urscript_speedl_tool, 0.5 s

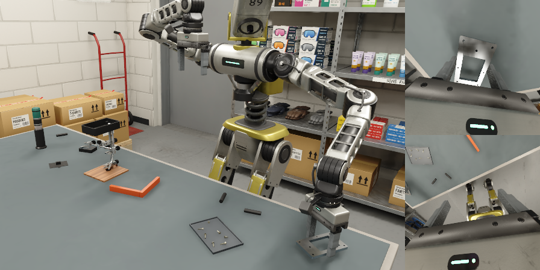R -31 177 1194, 1 100 0, -66 0 76, 110. L 321 559 768, 0 100 0, -38 0 92, 69. Base. Camera 595, 1 33 94, 100 -2 0

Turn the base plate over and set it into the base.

speedl(in_tool([0.000, 0.000, 0.000, 0.00, 0.00, 0.00]), a=5) # right
rq_move(0) # right
speedl(in_tool([-0.001, 0.000, -0.016, 0.00, 0.00, 0.00]), a=5) # left
rq_move(119) # left
set_base([0.000, 0.000, 0.000])
